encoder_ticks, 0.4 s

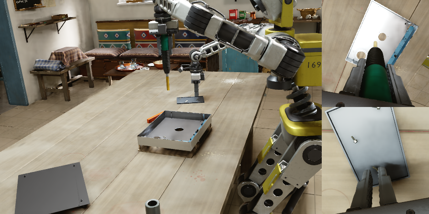R joints 68 79 -88 92 -94 70 11, 392 -463 40, 1 2 -100, 3 -100 -2, 11. L joints 118 2 -94 60 -64 101 -30, 471 -22 366, 0 0 -100, -100 0 0, 31. Torso joints 380. Base. Camera 238 1359 647, 18 -92 -34, -98 -16 -7
2824,2947,1046,3090,978,2844,2179,11,3386,2069,981,2731,1316,3199,1707,31,380,0,0,2048

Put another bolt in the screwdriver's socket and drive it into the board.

2816,2945,1057,3089,981,2847,2375,11,3387,2070,981,2732,1316,3199,1708,0,380,0,0,2048
